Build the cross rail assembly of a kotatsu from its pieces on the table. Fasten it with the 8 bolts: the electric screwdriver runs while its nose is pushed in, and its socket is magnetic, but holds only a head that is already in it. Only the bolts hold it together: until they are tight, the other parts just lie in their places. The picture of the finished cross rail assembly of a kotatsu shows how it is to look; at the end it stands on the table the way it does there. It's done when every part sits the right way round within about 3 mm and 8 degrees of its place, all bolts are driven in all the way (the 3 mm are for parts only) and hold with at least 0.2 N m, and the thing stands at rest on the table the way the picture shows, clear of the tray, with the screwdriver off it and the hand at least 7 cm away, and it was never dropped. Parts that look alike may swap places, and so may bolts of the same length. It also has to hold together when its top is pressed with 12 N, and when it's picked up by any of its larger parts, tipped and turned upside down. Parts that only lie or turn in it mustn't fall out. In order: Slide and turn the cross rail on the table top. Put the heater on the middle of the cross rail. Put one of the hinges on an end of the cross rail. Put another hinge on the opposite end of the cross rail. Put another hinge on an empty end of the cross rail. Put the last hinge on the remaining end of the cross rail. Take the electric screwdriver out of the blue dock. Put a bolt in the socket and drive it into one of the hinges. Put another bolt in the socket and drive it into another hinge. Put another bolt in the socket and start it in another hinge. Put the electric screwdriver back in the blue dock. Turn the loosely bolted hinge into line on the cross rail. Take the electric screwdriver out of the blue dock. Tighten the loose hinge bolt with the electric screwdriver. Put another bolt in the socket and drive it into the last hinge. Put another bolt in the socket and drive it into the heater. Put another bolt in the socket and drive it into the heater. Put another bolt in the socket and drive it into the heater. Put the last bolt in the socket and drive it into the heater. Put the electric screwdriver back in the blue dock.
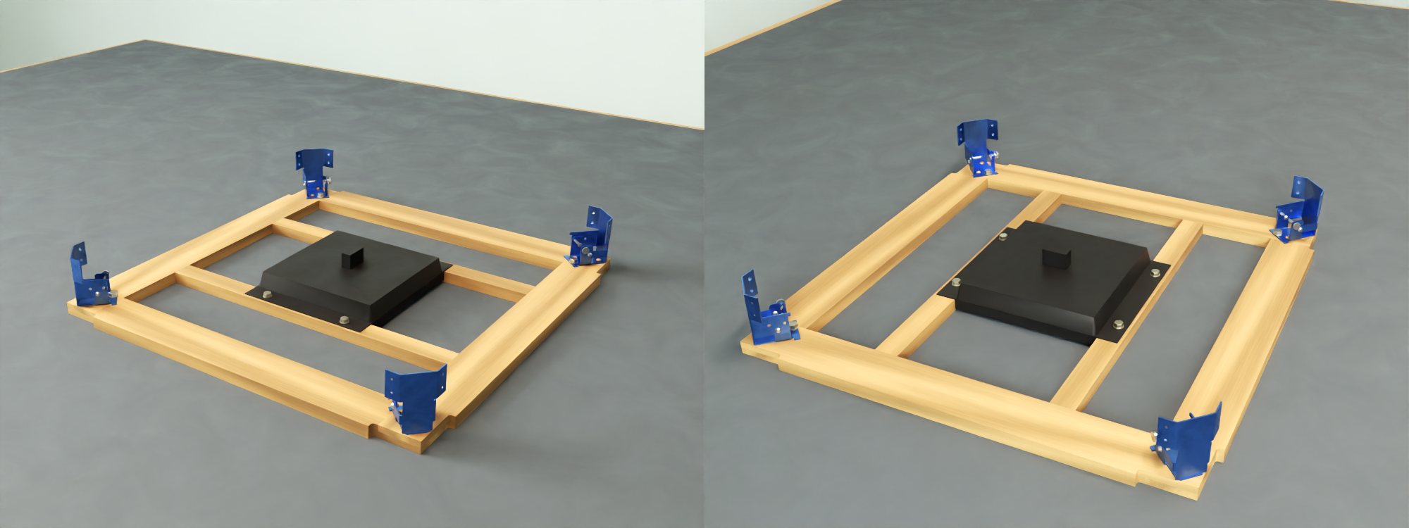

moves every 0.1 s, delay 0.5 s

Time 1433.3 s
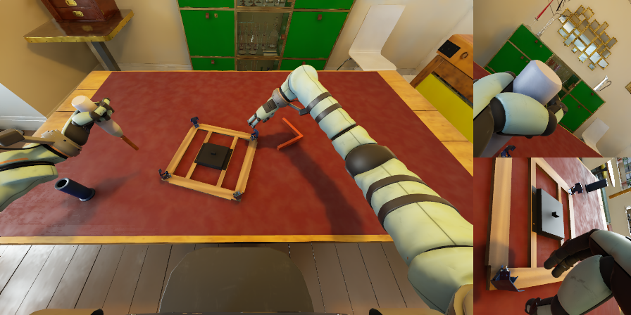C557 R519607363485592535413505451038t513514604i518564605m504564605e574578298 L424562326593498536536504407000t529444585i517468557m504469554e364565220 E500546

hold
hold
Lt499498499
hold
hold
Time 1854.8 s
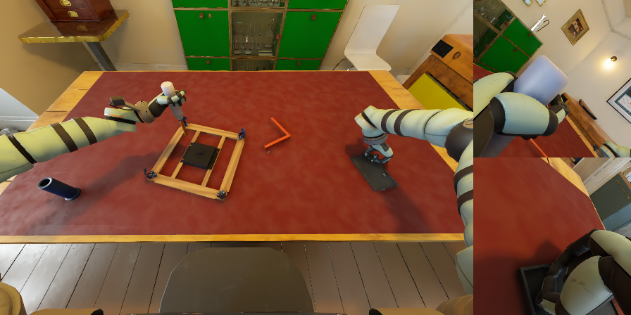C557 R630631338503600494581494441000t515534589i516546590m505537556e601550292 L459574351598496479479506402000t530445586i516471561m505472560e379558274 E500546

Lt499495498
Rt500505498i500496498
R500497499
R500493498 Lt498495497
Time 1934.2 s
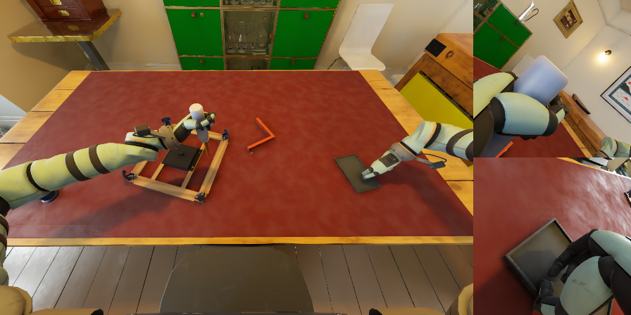C557 R620630319506600506409508460002t515529590i515550592m505537562e621548269 L484573325598495479479506402000t530445585i516471561m505472560e378570268 E500546

hold
hold
Rt500499501
Ri500501501
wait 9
Ri499501501
Rt500498502
Lt498495498
Rt500498501
hold
hold
hold
Li503492485
hold
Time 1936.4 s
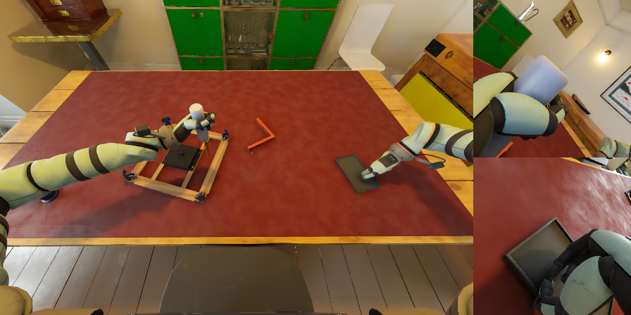C557 R620630319506600506409508460002t515529591i515550592m505537562e622548270 L484573326598495479479506402000t531445586i517471561m505472560e378570268 E500546

Lt498494496
Lt498494496
hold
Ri499500500
Lt498495496i502492484
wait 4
Lt499495498
Li501491485
Lm500490488
Ri500501500
Lt498495497
hold
hold
Lt498495497
hold
hold
Ri499500500
Lt497495497
hold
hold
Ri500499500
Rt500501500i500498500 Li502492484
Ri500498499
Rt500504498i500496498m500500498 Lt498496497
Rt501505498i501495498m500500497
hold
Rt500503499m500500497 Lm500490487
Rt500503499i500498499m500500497
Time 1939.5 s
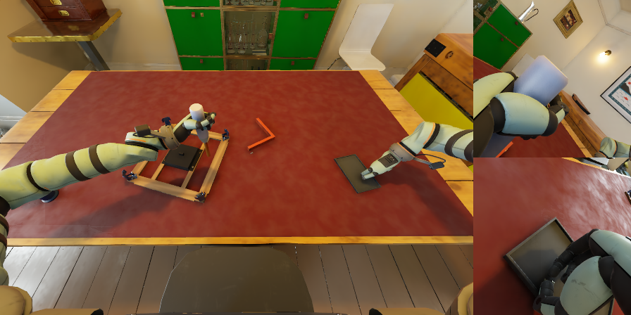C557 R620630319506600506409508460001t515530590i515549591m505537562e622548270 L484573326598495479479506402000t530445586i516471561m505472560e378570268 E500546

Ri500498499
Rt500503499i500497499m500500497 Lt498496498
hold
Rt500503499m500500498
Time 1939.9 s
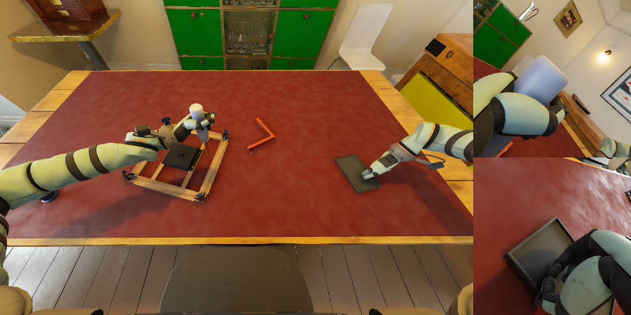C557 R620630319506600506409508460000t515533589i516545590m505537559e621548269 L484573325598495479479506402000t530445585i516471561m505472560e378570268 E500546

Rt500504499m500500498
hold
R499495499i501496498m500501498
R499490499
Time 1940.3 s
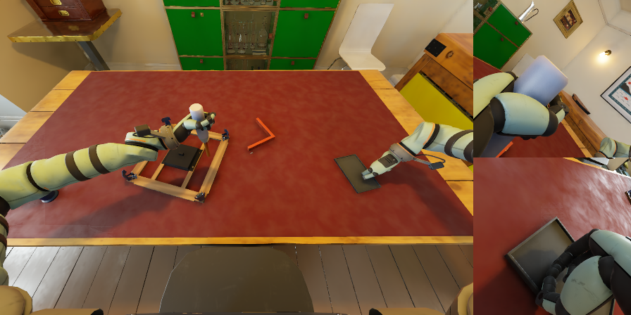C557 R620630319506600506409508460000t515534589i516545590m506537555e621548269 L484573325598495479479506402000t530445585i516471561m505472560e378570268 E500546

R499484499
R499479499 Lt499495497
R490477500503498503500
R479477501507495506500 L500498498
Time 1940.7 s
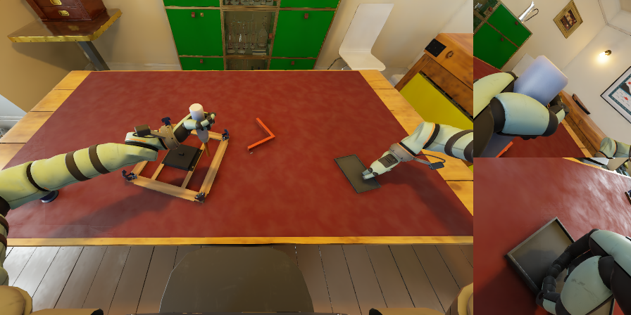C557 R620630319506600506409508460000t515534590i516545591m506537553e622548269 L484573326598495479479506402000t530445585i516471561m505472560e378570268 E500546

R468485502511493509500 L504497498501501500500
R459493504515491511500 L511496497501503500500i502492484
R455498506517490513500t501504498 L521496495502506499500
R455499507517489514500 L531494492504509499500
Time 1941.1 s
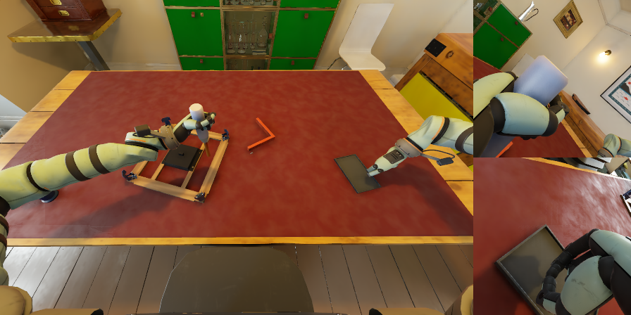C557 R618622319504600509409508459000t515534590i516545591m506538553e623543266 L484573325598495479479506402000t530445585i516471561m505472560e378570268 E500546

R454499507517489514500 L540492489505512499500
R454499506518490513500 L546491488505513498500
R454499506518490513500 L548492488505514498500
R453499506518490514500 L548492488505514498500
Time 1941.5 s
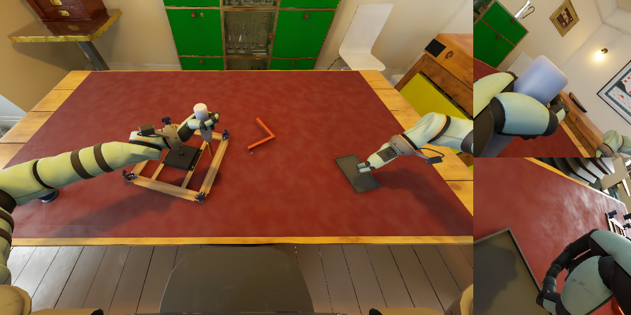C557 R601618321487595528415504448000t515534590i516545591m506538553e625541262 L489572325596494474474508404000t531445585i516471561m505472560e381570272 E500546

R453499507518490514500e494517511 L546492489505513498500
R453499508518489513500 L544493490505513498500
R453499508518489513500 L534500493504510499500
R453500508517490513500 L521509497503505500500
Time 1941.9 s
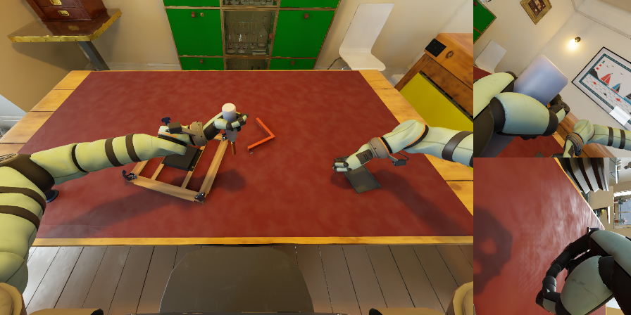C557 R581618324463580547424503435000t515534590i516545591m506538553e625544262 L509569320589493455456516412000t531445585i516471561m505472560e395569286 E500546

R452500508518490513500 L509511500502502500500
R452500508518490513500 L502510501
R458499506516491511500 L500505500
R465497503513493510500
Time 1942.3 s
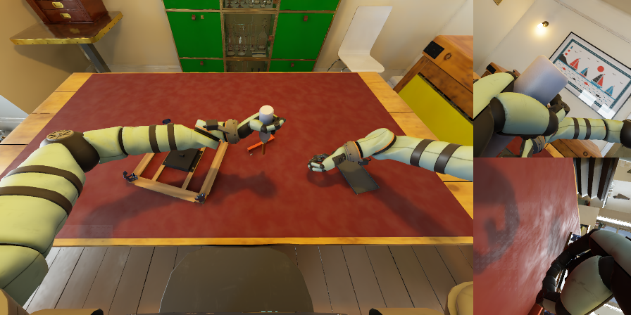C557 R560620329440556557434506425000t515534590i516545591m506538553e622554268 L528569316578494438441523423000t531445585i516471561m505472560e414567298 E500546

R477493501508496506500
R490490499503498502500 L499498498
R496493498501499501500
Lt498495497
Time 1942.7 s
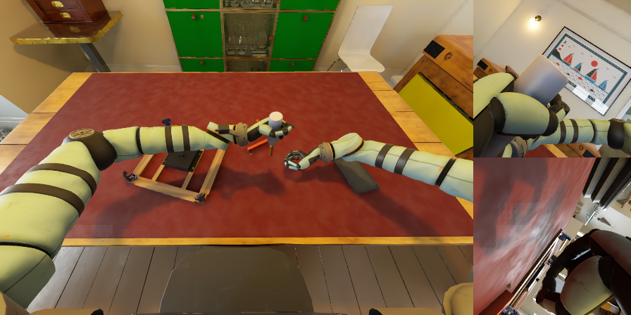C557 R540620332423529557445515418000t515535590i516545591m506538553e616567273 L531574317577494437440525424000t531445585i516471561m505472560e418569298 E500546

hold
hold
L499498499
hold
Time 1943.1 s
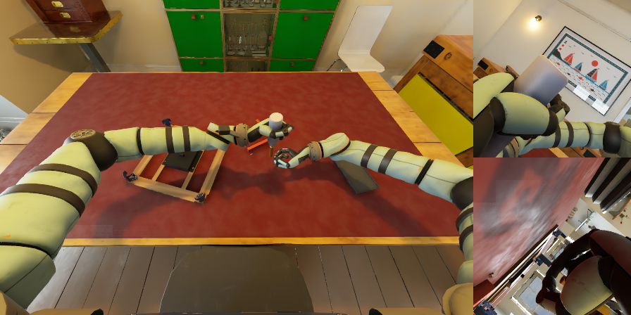C557 R534617332419520555447517417000t515535590i516545591m506538553e614570275 L531574317577494437440525424000t531445585i516471561m505472560e418569298 E500546

hold
Lm501491487
hold
Li502491485
hold
hold
Lm500490487
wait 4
Lm499490487
hold
hold
Lt497494497
hold
hold
hold
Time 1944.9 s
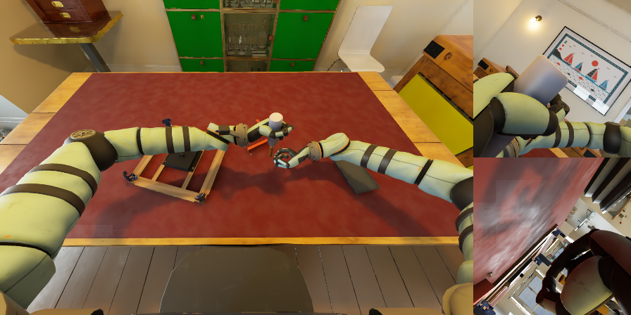C557 R534617332419520555447517417000t515535590i516545591m506538553e614570275 L531574317577494437440525424000t531445585i517471561m504472560e418569298 E500546

Lm500490488
Lt498495497
hold
hold
hold
hold
hold
Lm501490488
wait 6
Lm500490487
hold
hold
Lm499490487
hold
hold
hold
Li501492485
hold
hold
hold
Lt499496497
Lm501490488
hold
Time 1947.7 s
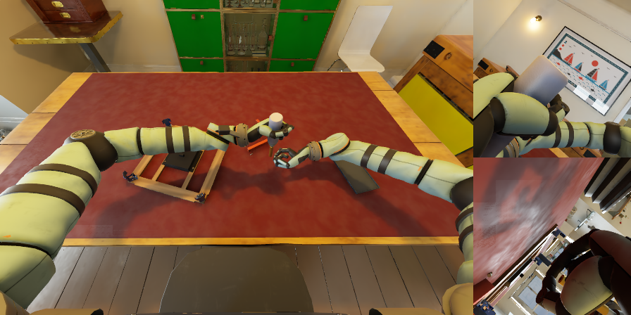C557 R534617332419520555447517417000t515535590i516545591m506538553e614570275 L531574317577494437440525424000t530445586i516471561m504472560e418569298 E500546

hold
Rt501504498 Li502492485
hold
hold
hold
Lt498496498
hold
hold
hold
Lm499491487
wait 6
Lm500490488
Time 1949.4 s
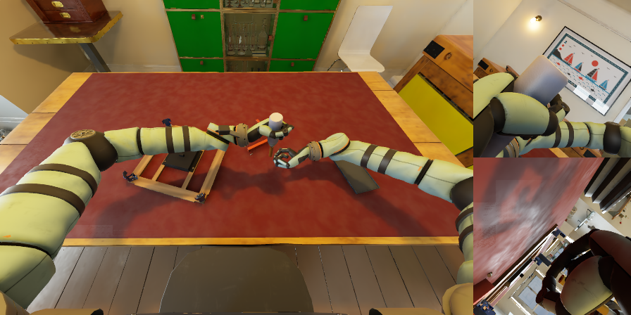C557 R534617332419520555447517417000t515535590i516545591m506538553e614570275 L531574317577494437440525424000t531445585i516471561m504472560e418569298 E500546

hold
hold
hold
Lm501490487
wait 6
R498498498
R494499495
R490500494 Lm500490488
R488500493
R489499494
R493496496
R497494497 Lm499490487
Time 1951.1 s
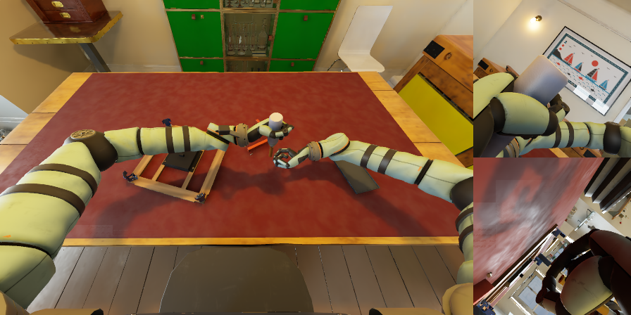C557 R533617332419520555447517417000t515535590i516545591m506538553e614570275 L531574317577494437440525424000t531445585i516471561m505472560e418569298 E500546

R499495498
hold
hold
hold
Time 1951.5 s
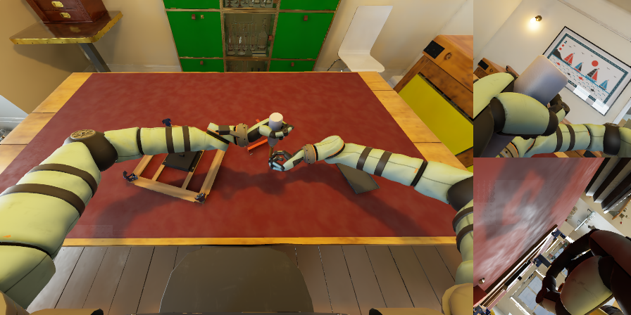C557 R529617330419520555447517417000t515535590i516545591m506538553e613571275 L531574317577494437440525424000t531445585i516471561m505472560e418569298 E500546

hold
hold
R499498499
Lm501490487
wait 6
R498498499
